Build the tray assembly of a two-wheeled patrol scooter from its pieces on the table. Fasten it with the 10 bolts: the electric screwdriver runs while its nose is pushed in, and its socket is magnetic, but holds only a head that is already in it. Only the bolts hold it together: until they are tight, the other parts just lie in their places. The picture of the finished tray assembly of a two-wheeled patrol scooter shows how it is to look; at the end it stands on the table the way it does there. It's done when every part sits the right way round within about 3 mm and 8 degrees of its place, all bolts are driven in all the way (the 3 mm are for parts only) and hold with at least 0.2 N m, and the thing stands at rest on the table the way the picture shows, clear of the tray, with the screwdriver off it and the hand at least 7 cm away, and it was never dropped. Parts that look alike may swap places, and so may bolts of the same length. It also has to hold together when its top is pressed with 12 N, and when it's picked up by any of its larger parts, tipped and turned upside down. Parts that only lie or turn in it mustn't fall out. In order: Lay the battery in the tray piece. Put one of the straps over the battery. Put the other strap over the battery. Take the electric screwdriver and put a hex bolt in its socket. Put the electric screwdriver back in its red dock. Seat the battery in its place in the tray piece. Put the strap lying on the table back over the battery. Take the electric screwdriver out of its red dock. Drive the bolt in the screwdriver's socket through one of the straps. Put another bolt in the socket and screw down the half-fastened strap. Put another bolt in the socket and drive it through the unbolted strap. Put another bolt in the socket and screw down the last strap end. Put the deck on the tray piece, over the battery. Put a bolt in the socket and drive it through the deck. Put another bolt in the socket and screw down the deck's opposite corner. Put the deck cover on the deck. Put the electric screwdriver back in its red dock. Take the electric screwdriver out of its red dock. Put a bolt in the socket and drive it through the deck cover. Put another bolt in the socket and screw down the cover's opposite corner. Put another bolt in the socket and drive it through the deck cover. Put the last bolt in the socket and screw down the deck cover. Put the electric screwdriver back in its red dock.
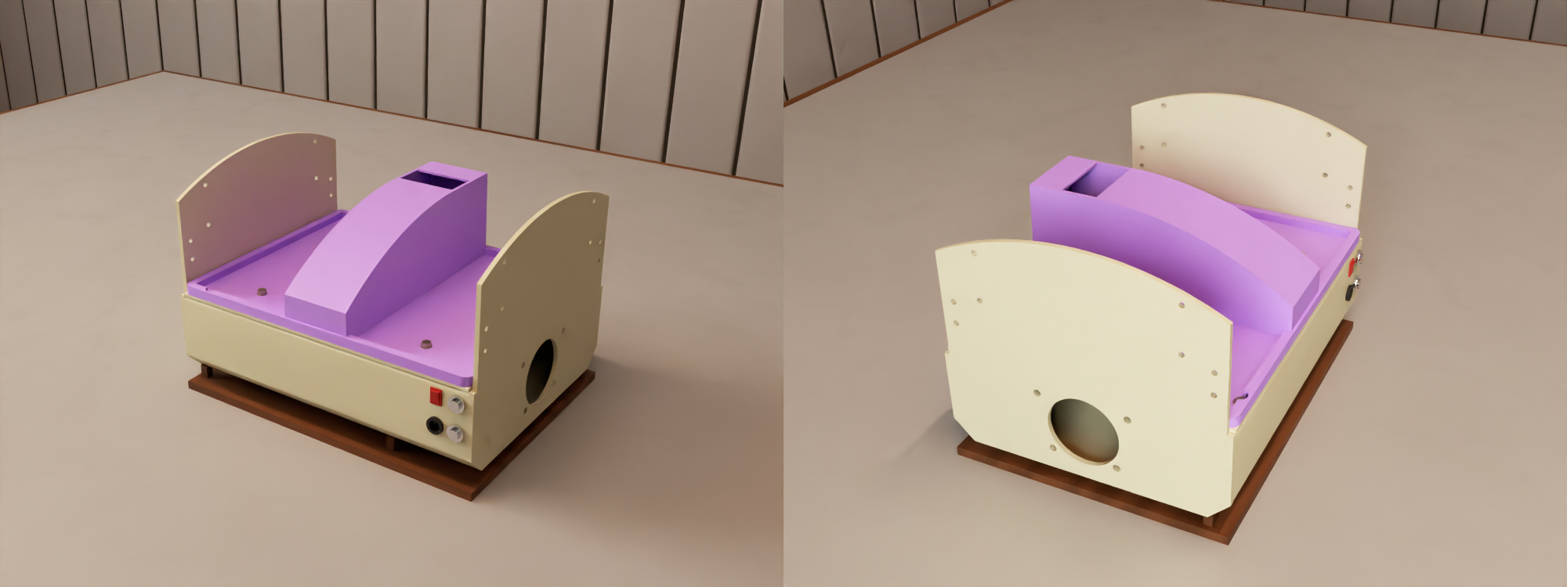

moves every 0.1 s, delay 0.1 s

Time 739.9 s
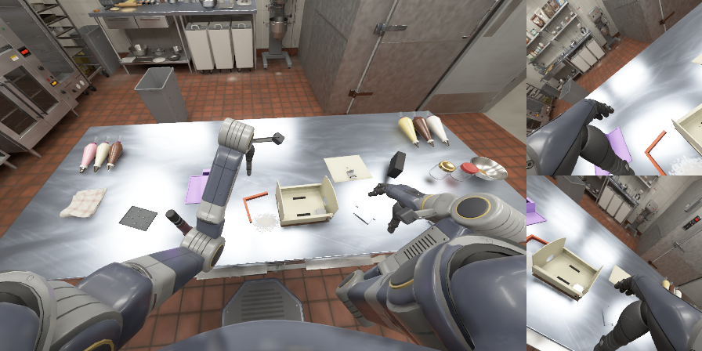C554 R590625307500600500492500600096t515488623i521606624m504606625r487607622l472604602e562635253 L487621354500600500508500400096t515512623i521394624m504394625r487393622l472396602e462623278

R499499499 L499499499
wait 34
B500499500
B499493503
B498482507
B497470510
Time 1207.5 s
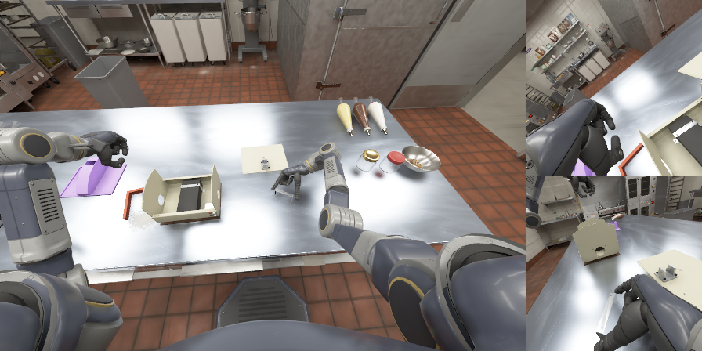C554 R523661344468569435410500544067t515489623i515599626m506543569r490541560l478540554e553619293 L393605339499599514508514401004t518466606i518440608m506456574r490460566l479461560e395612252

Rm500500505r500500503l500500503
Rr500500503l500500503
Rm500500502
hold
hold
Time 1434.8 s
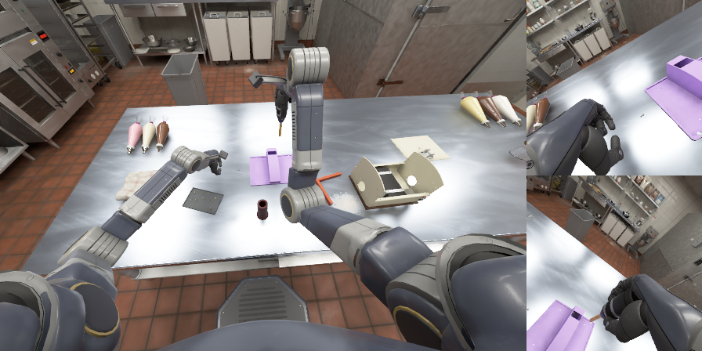C554 R515588377499599514492486599027t516528623i524569625m507571625r490543556l479542551e526604301 L454653367519598503509502400003t517466606i518440608m506457574r490460567l479461559e404611272

hold
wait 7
Ri497487497
hold
hold
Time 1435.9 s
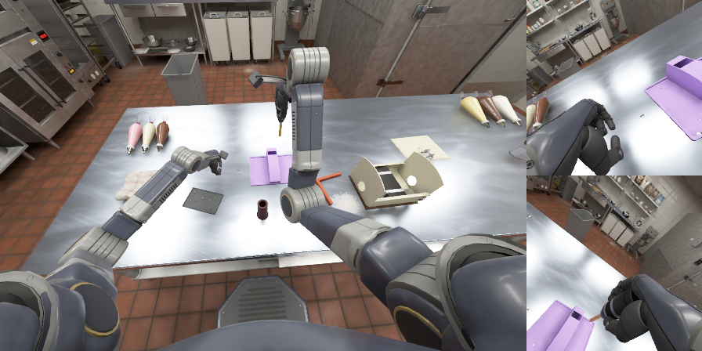C554 R515588377499599514492486599027t516528623i524569625m507571625r490543556l479542551e526604301 L454653367520598503509502400003t517466606i518440608m506457574r490460567l479461559e405611272

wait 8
Rm499483494
hold
hold
hold
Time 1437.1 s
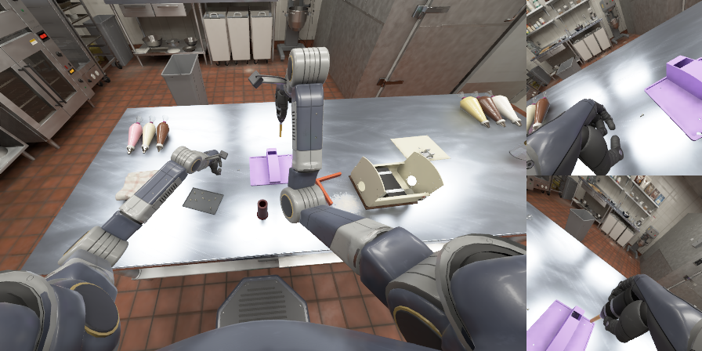C554 R515588377499599514492486599027t516528623i523569625m506571625r490543556l479542551e526604301 L454653367520598503509502400003t517466606i518440608m506457574r490460567l479461559e405611272

hold
hold
Rt501530488
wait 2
Rm500482493
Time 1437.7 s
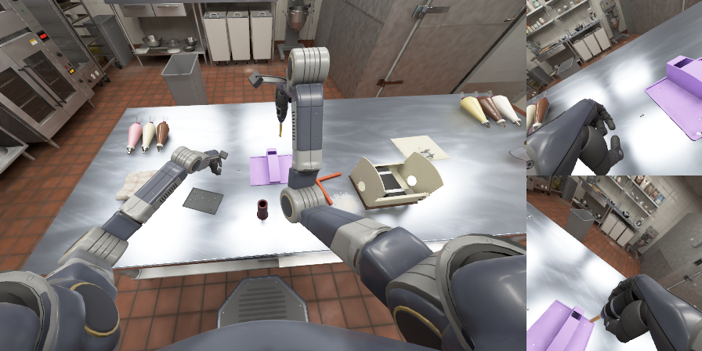C554 R515588377499599514492486599027t515528623i523569625m506571625r490543556l479542551e526604301 L454653367520598503509502400003t517466606i518440608m506457574r490460567l479461559e405611272

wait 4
Rt503530488
hold
hold
hold
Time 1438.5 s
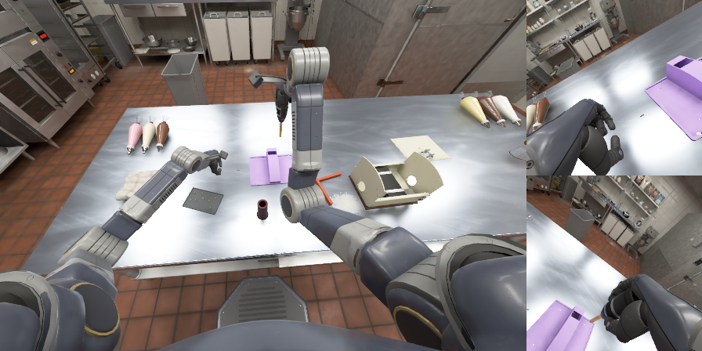C554 R515588377499599514492486599027t515528623i523569625m506571625r490543556l479542551e526604301 L454653367520598503509502400003t517466606i518440608m506457574r490460567l479461559e405611272

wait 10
R503498499 L501500499
R520498501 L506505504500499501500
R539498504e512500505 L512511510500498501500
R532499503 L518517518500496501500
Rt504530488 L523522524500495500500
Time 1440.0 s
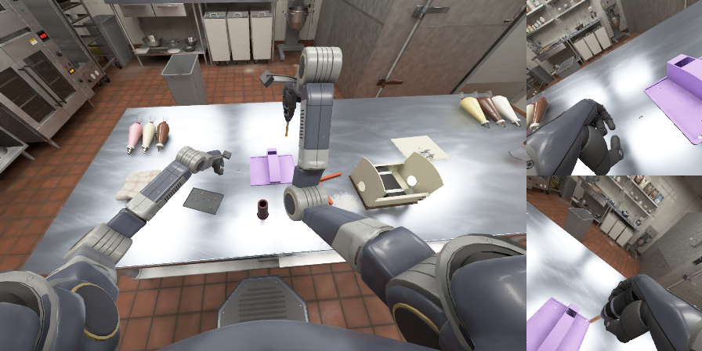C554 R526588379499599514492486599027t514528623i523569625m506571625r490543556l479542551e530604303 L457657371519598503511501401003t517466606i518440608m506457574r490460567l479461559e409612277

R501498499 L520520521500496500500
L514515515501497501500
Ri498486496 L508507507
L503501501501499500500
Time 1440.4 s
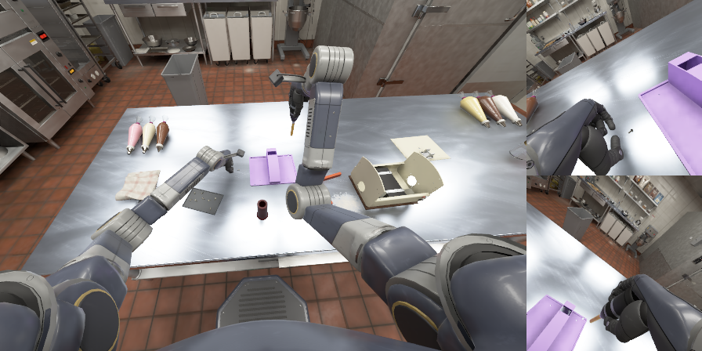C554 R527588379499599514492486599027t516528623i523569625m506571625r490543556l479542551e529604302 L465665379518598504516501401003t517466606i518440608m506457574r490460567l479461559e417611284

hold
hold
Rt502530488 L500499499
hold
hold
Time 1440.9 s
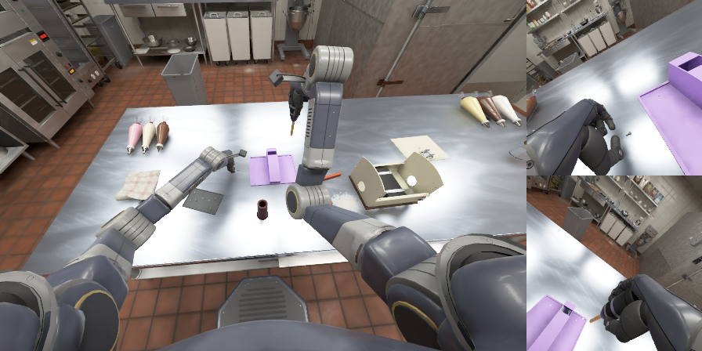C554 R526588379499599514492486599027t515528623i523569625m506571625r490543556l479542551e529604303 L465665379518598505517502401003t517466606i518440608m506457574r490460567l479461559e417611284

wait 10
L501500499
L505502499500501500500
L508506499500502500500
L509510499500502500500
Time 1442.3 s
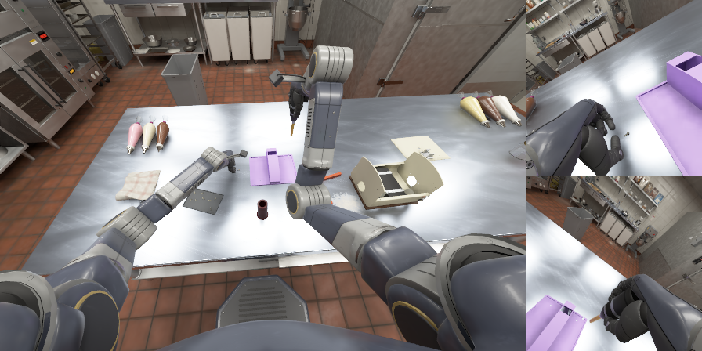C554 R526588379499599514492486599027t515528623i523569625m506571625r490543556l479542551e529604303 L467667380518598504515501401003t517466606i518440608m506457574r490460567l479461559e418611285

L508512499500502500500
L505511499500502500500
L502509499
L501506498e501499502
